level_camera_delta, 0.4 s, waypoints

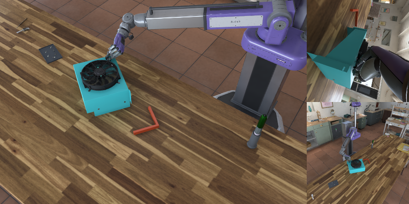R -240 1196 1293, -79 52 -32, 36 -3 -93, 0, tips 16 37 122, 16 63 122, 7 33 74, -8 29 67, -17 31 60. Base. Camera 1344, 0 77 63, 100 0 0

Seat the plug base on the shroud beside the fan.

R500502499t501506498i500495499m500500500r500500499l501500501 B500500500
